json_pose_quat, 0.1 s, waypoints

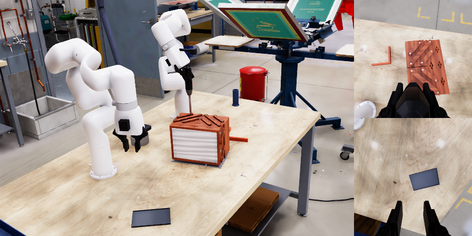R 399 -450 290, 0 0 -100, 91 41 0, 34. L 296 70 400, 50 9 -86, 17 -99 -1, 32. Camera 1299 -1315 907, -57 73 -39, 80 59 -7
{"right": {"position": [0.399, -0.450, 0.290], "rotation": [0.001, -0.545, -0.838, 0.001], "gripper": 0.034}, "left": {"position": [0.296, 0.070, 0.400], "rotation": [0.026, -0.961, -0.079, -0.264], "gripper": 0.032}}

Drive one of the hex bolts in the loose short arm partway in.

{"right": {"position": [0.400, -0.450, 0.290], "rotation": [0.003, -0.545, -0.839, 0.000]}, "left": {"rotation": [0.027, -0.961, -0.077, -0.263], "gripper": 0.000}}
